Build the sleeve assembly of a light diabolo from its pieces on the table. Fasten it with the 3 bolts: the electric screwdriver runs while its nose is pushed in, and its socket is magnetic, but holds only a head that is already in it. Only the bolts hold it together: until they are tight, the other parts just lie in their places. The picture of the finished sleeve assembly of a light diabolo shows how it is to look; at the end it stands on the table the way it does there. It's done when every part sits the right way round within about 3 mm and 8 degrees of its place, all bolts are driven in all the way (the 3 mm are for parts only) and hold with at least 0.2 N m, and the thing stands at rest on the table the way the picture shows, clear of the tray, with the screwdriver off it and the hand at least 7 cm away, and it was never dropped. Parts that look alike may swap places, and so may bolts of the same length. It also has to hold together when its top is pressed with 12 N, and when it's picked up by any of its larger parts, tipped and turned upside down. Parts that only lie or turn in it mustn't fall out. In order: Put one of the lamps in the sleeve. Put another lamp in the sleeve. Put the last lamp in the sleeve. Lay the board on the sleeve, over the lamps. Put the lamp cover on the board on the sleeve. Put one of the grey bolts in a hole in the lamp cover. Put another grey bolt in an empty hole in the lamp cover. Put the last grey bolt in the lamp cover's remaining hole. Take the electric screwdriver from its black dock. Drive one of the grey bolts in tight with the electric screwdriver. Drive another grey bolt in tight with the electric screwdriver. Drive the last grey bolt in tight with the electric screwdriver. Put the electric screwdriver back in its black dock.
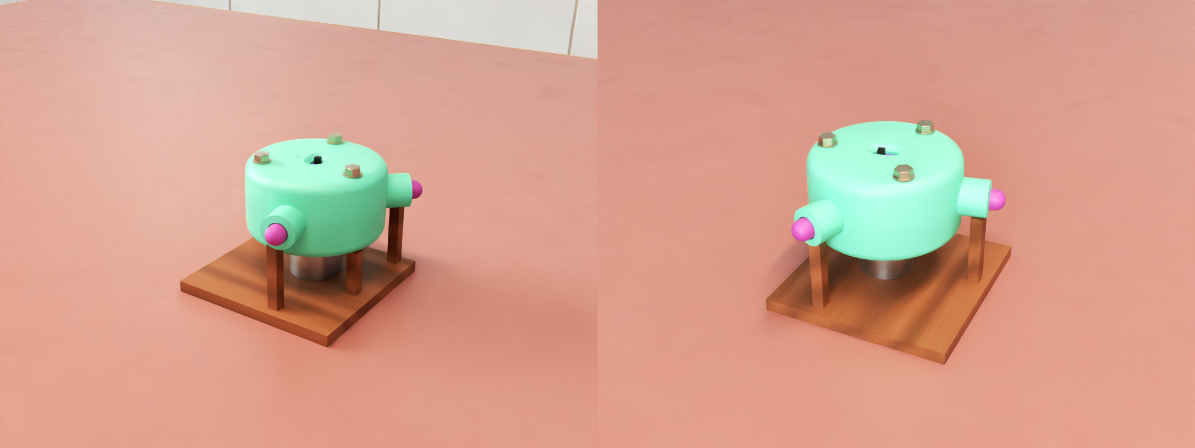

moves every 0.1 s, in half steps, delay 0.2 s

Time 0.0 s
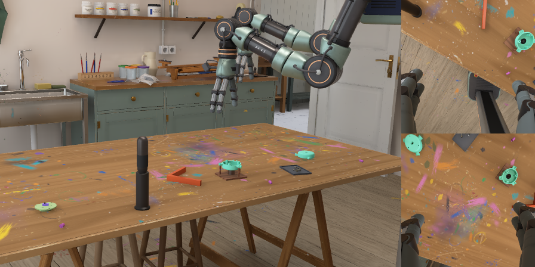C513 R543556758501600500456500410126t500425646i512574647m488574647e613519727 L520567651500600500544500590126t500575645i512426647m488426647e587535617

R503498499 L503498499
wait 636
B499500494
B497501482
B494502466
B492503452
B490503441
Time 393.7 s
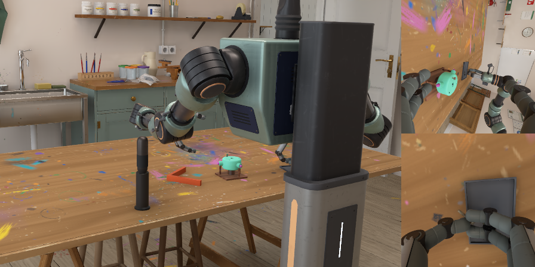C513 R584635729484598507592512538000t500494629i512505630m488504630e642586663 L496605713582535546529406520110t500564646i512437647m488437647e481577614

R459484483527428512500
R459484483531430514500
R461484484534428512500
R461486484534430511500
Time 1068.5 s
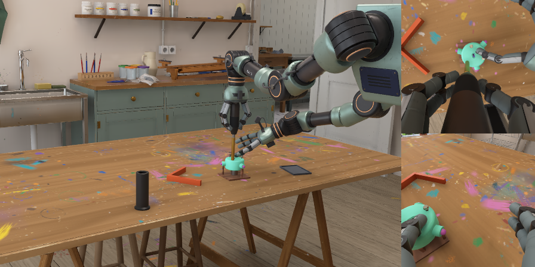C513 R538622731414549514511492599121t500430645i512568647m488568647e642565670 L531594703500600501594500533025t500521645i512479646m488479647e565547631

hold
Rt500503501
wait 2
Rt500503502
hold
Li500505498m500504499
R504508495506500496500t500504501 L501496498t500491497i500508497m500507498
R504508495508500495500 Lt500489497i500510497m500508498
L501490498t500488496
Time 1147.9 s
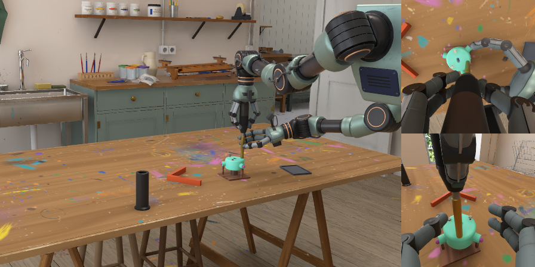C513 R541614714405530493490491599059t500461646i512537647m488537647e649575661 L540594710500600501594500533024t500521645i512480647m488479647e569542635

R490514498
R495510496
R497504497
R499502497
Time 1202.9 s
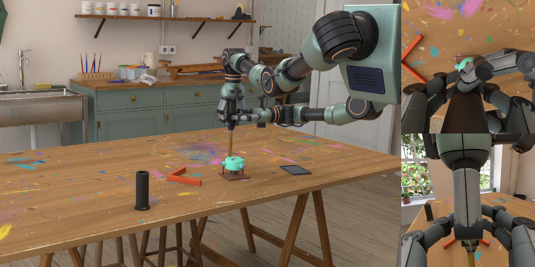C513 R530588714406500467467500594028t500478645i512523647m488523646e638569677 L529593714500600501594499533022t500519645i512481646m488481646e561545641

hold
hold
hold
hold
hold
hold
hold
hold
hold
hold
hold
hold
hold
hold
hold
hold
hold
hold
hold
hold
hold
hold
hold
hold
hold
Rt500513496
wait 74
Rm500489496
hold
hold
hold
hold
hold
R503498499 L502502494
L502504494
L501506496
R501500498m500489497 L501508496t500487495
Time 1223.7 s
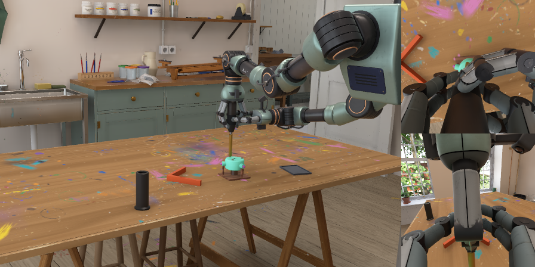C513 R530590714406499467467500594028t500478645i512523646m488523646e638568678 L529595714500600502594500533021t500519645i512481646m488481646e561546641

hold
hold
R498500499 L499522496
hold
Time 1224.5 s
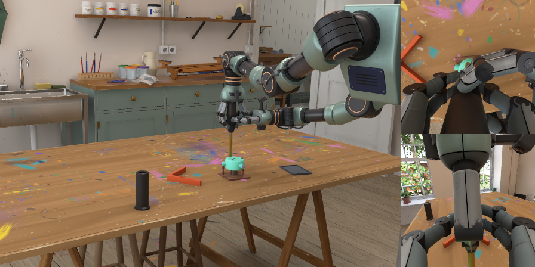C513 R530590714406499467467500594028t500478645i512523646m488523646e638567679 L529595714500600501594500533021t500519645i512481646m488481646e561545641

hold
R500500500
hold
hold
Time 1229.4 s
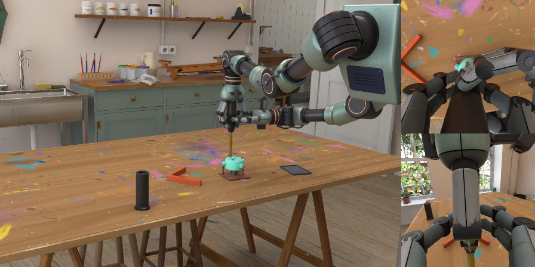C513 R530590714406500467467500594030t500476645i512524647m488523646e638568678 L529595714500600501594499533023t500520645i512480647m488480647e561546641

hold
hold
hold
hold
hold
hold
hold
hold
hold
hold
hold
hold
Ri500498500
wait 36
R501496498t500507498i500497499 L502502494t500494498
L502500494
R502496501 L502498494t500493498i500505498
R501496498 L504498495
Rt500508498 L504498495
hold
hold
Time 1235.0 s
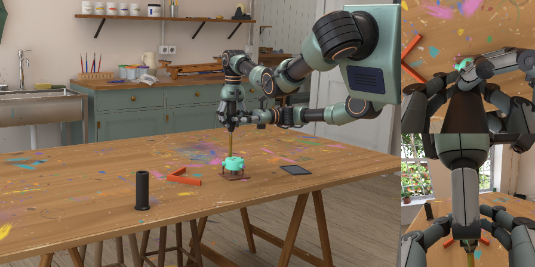C513 R530589714406500467467500594030t500476645i512523646m488523646e638568678 L529594714500600501594499533023t500520645i512480646m488480647e561546641

hold
hold
hold
hold
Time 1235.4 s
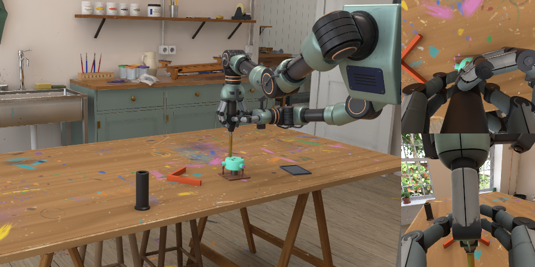C513 R530589714406500467467500594030t500476645i512523646m488523646e638568678 L529594714500600501594499533023t500520645i512480646m488480647e561546641

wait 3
Rt500504499i500499500m500497499
Rt500501500i500499500m500499500
Rt500499500i500501500m500501500
Rt500498500i500503500m500503500
Rt500497500i500505500m500504500
Rt500493500i500508500m500508500
Rt500492500i500506500
Rt500495500 Li500505499
hold
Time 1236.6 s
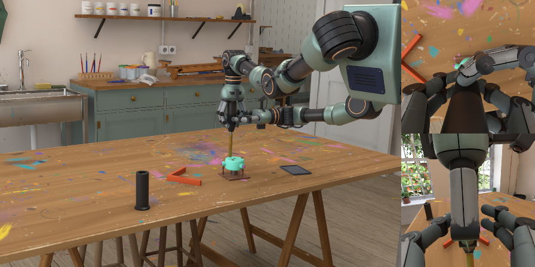C513 R530589714406500467467500594039t500471646i512528647m488528647e638568678 L529594714500600501594499533023t500520645i512480646m488480647e561546641

hold
Rt500494500i500506500m500506500
hold
Ri500505500
L501498496
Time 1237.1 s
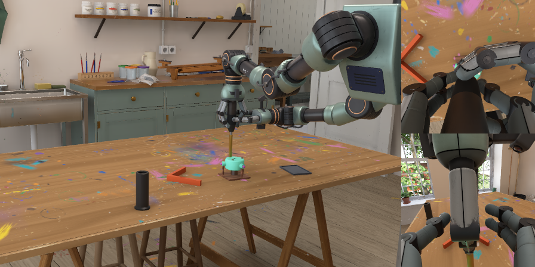C513 R530589714406500467467500594053t500464646i512534647m488534647e638568678 L529594714500600501594500533023t500520645i512480647m488480647e561547641

R504498499
R512498502i500501500
R521506506503502497500
R527518508506504489500
R527536512509508480500
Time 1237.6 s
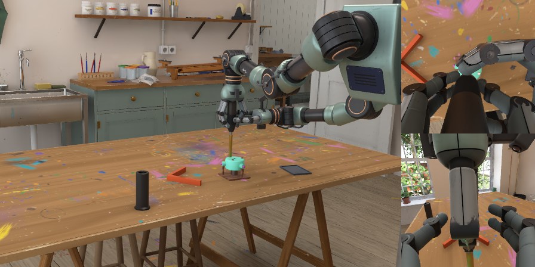C513 R530589715406500467467500594059t500461646i512537647m488537647e639568678 L529594714500600501594499533023t500520645i512480647m488480647e561546641

R521556518515510469500
R516574521518512462500
R513578522521514461500
R511578517518514462500
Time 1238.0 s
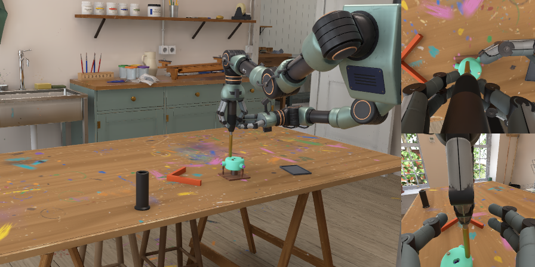C513 R535598718405515472471498596060t500461646i512538647m488537647e643572675 L529594714500600501594500533023t500520645i512480647m488480647e561546641

R507562511515512469500
R502548507510508478500
R497532501507504488500
R494520498
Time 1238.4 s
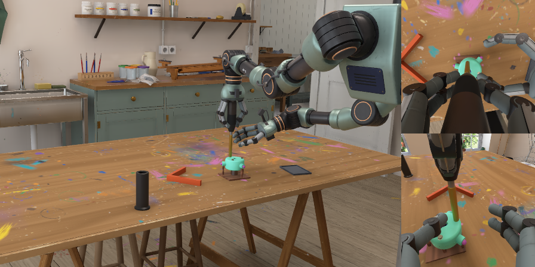C513 R537614722410541484479492597060t500461646i512538647m488537647e642573673 L529594714500600501594499533023t500520645i512480647m488480647e561546641

R493514495
R492510497
R494506498
R499502497
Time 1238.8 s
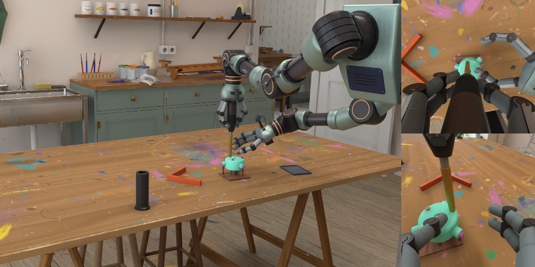C513 R536620723413547487480491598060t500461646i512538647m488537647e640572674 L529594714500600501594499533023t500520645i512480647m488480647e561546641

hold
hold
hold
hold
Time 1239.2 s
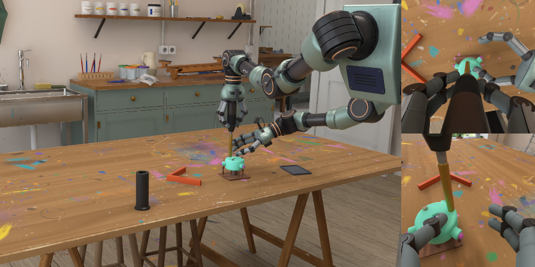C513 R535621723413547487480490598060t500461646i512538647m488537647e639571675 L529594714500600501594499533023t500520645i512480647m488480647e561546641

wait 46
R501498498
R501502498
R501504496
R503504497
R503504497
R503506499
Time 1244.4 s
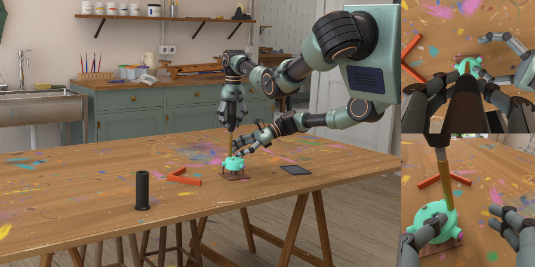C513 R535622723413547487480490598060t500461646i512538647m488537647e639570675 L529594714500600501594499533023t500520645i512480647m488480647e561546641

R503508499
hold
hold
L501498498
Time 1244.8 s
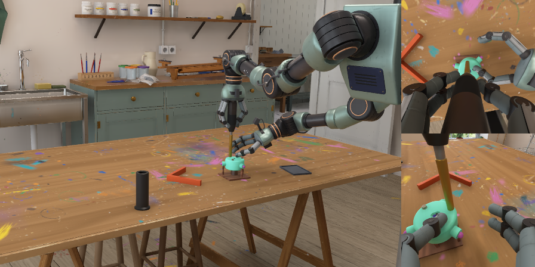C513 R535622723412546486480491598060t500460646i512538647m488537647e639569676 L529594714500600501594500533023t500520645i512480647m488480647e561546641

Rt500501500
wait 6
L501496498t500491497i500508498m500507498
L500494500t500488496i500509497m500509497
L500490500
L501482498i500509497
Rt500502500 L499472497
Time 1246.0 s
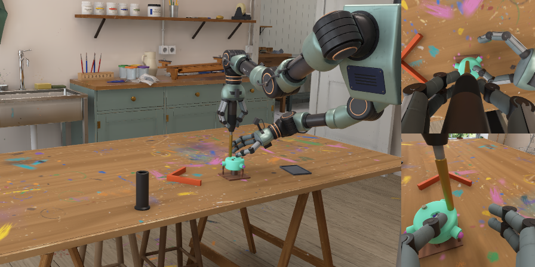C513 R535623723412546486480492598060t500460645i512538647m488537647e639569677 L529594714500600501594500533022t500520645i512480647m488480647e561546641

L499468496
L496468494
L491468495
R503506497 L489470496
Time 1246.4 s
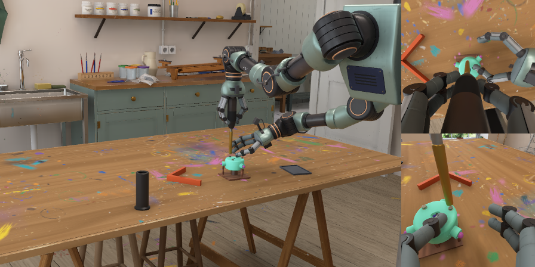C513 R535623723412546486480492598060t500461645i512538647m488537647e639569677 L529590714500600501594499533022t500519645i512481647m488480647e561545642

R504502495 L491478495
R504496495 L493486495
R505488498
R509478499
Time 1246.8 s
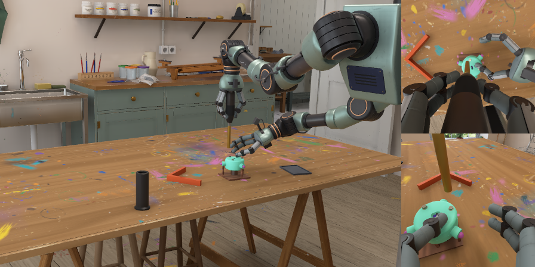C513 R535622723412546486480491598059t500461645i512538647m488537647e639570676 L527585713500600501594499533022t500519645i512481647m488480647e559543642

R513468498t500499500
R520468499
R525468503 L503494497
R526474503
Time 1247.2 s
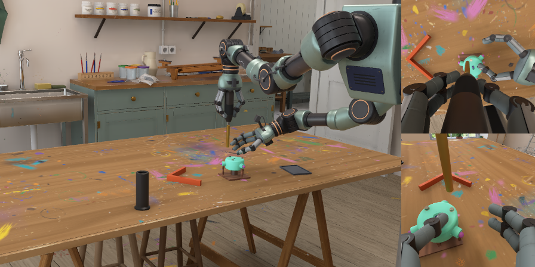C513 R537619723413547487480491598058t500462645i512538647m488537647e641572674 L526585713500600501594499533022t500519645i512481647m488480647e559543642

R521482501
R513488500
hold
R503496497
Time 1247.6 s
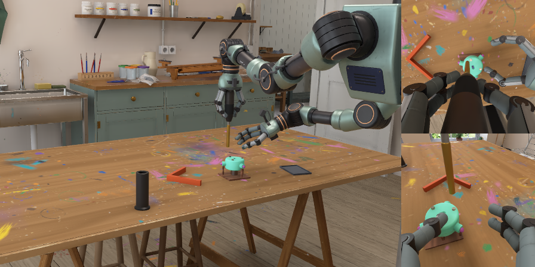C513 R541614724413547487480490598059t500461645i512538647m488537647e644575671 L526584713500600501594499533022t500519645i512481647m488480647e559543642

hold
hold
hold
hold
hold
hold
hold
hold
hold
hold
hold
hold
hold
hold
hold
hold
hold
hold
hold
hold
hold
hold
hold
hold
hold
hold
hold
hold
hold
hold
hold
hold
hold
hold
hold
hold
hold
hold
hold
hold
hold
hold
hold
hold
hold
hold
hold
hold
hold
hold
hold
hold
hold
hold
hold
hold
hold
hold
hold
hold
hold
hold
hold
hold
hold
hold
hold
hold
hold
hold
hold
hold
hold
hold
hold
hold
hold
hold
hold
hold
hold
hold
hold
hold
hold
hold
hold
hold
Li500510497
hold
hold
Li500509497
Lm500508498
hold
hold
Lt500488495
hold
hold
hold
hold
hold
hold
hold
hold
hold
hold
hold
hold
hold
hold
hold
hold
hold
hold
hold
hold
hold
hold
hold
hold
hold
hold
hold
hold
hold
hold
hold
hold
hold
hold
hold
hold
hold
hold
hold
Lm500509497
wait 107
R501488498e497488503 L501486496
R501472498e497472503 L501470496e497470501
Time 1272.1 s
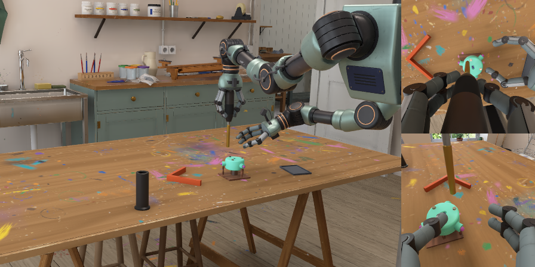C513 R542614724413547487480490598059t500461645i512538647m488537647e645576671 L526585713500600501594499533022t500519645i512481647m488480647e559543642

R501456496e499456504 L501454496e497454501
R501450496e499448504 L503448497e497446501
R503454497e499450504 L503452497e497448501
R503468499e498462506 L503466497
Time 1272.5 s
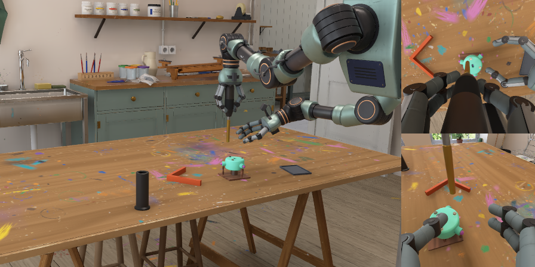C513 R542608724413547487480490598059t500461645i512538647m488537647e645571671 L526578713500600501594499533022t500519645i512481647m488480647e559539642

R503484499
hold
R501498498
hold
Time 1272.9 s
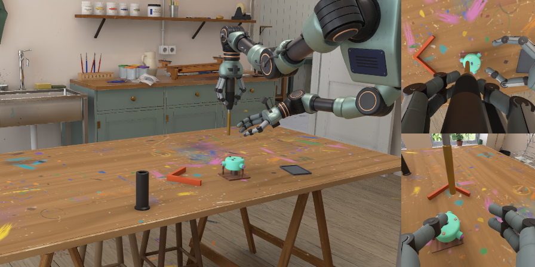C513 R542602724413547487480490598059t500461645i512538647m488537647e645564671 L526573713500600501594499533022t500519645i512481647m488480647e559532642

hold
hold
hold
hold
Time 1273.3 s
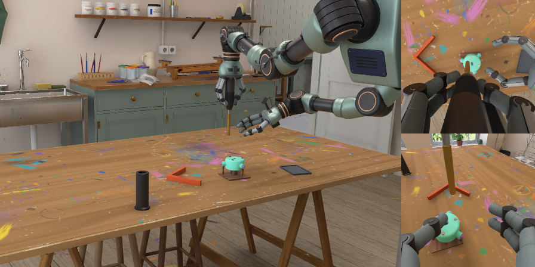C513 R542603724413547487480490598059t500461645i512538647m488537647e645565671 L526573713500600501594499533022t500519645i512481647m488480647e559532642

hold
L499494496
L494496487502498501500
L487498476506496502500
L475502457509492505500
L464502440510488508500
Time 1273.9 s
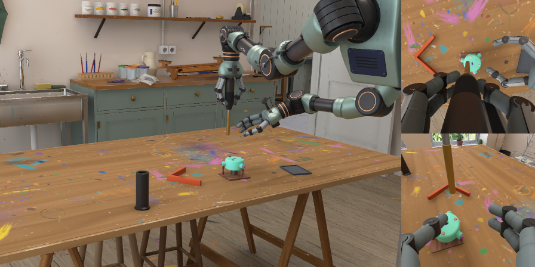C513 R542603724413547487480491598059t500461645i512538647m488537647e645565671 L526573713500600501594499534022t500519645i512481647m488480647e559533641

L455504426512486509500
L451504418512484507500
L449504418512484507500
L450500422512484507500
